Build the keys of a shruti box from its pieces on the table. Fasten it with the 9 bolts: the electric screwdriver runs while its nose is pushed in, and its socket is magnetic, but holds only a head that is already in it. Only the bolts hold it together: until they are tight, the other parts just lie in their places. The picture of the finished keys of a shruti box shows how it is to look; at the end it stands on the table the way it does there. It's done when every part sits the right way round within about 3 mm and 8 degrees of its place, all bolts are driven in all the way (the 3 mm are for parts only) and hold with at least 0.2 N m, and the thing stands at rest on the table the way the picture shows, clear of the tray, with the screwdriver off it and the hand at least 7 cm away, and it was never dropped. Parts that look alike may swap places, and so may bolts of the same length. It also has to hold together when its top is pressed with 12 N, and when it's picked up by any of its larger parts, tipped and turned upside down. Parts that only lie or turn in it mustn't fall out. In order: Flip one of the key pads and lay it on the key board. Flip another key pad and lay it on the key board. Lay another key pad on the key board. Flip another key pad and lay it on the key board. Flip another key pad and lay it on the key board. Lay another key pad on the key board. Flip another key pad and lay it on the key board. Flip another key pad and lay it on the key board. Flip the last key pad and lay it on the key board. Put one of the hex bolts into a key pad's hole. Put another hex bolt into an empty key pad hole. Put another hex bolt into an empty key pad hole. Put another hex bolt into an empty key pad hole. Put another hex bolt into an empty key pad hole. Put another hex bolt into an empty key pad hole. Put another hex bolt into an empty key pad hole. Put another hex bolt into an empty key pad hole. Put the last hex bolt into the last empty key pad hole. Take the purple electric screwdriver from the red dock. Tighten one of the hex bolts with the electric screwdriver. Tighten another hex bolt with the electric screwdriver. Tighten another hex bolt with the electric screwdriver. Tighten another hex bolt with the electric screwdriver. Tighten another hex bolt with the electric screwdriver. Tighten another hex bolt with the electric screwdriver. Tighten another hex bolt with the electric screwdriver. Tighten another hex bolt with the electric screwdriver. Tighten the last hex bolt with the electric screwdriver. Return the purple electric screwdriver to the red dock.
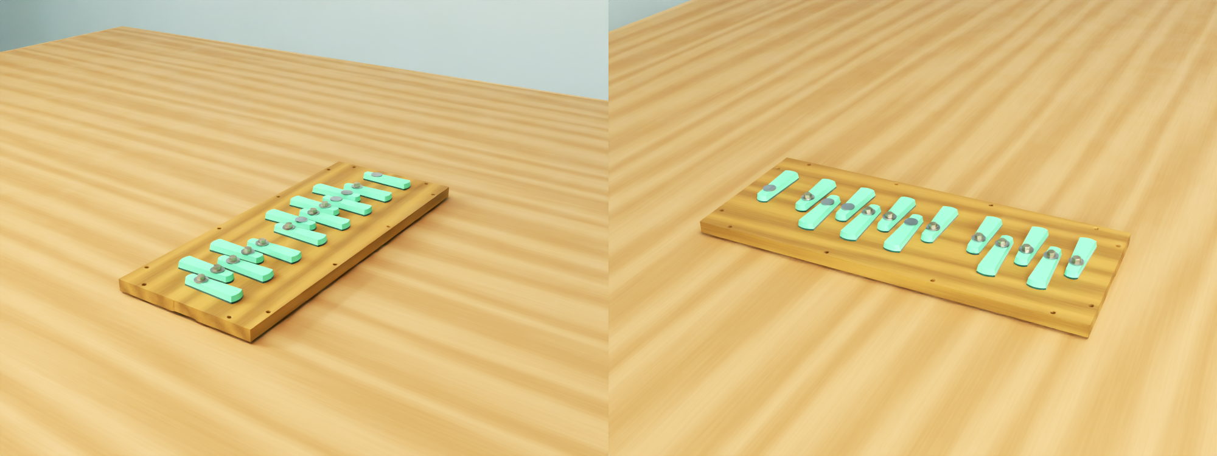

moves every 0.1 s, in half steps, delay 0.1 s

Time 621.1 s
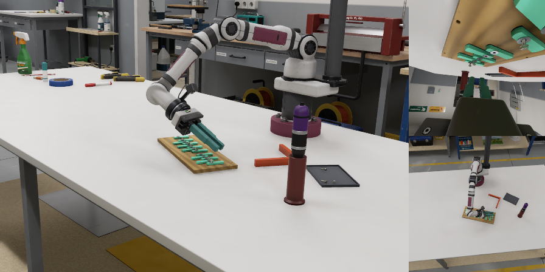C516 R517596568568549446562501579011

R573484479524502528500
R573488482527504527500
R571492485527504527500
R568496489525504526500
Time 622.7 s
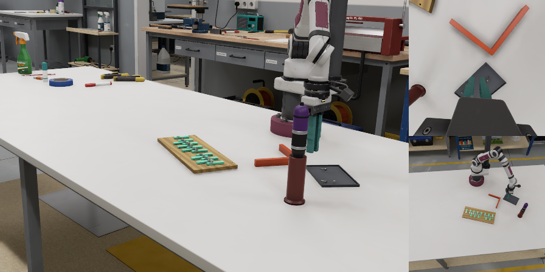C516 R577596564498600502571500570011

R550544513518504516500
R530544507511502508500
R512534501505502504500
R504516501
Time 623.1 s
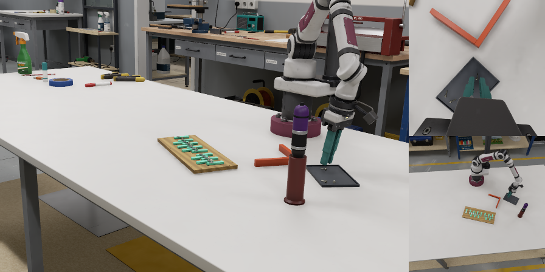C516 R586606567487598514573500568011

R500504500
hold
hold
hold
hold
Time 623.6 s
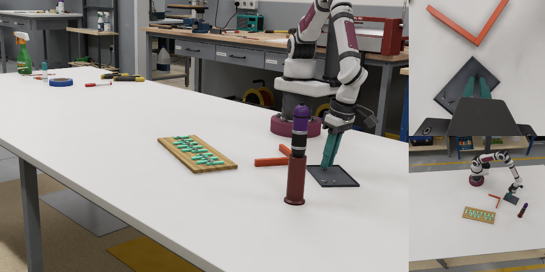C516 R586607567487598514573500568011

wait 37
R500506500
R501510498500502500500
R501510498
R500508500
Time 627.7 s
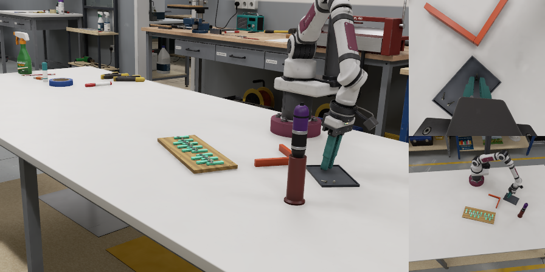C516 R586608566487598514574500567011

hold
R500502500
R498502499
R498504499500500500495
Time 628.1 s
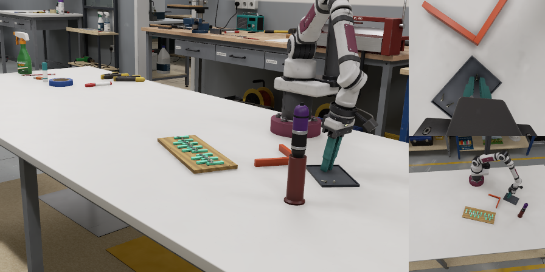C516 R586609567487598514574500567011

hold
hold
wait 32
R498500499
R500492500
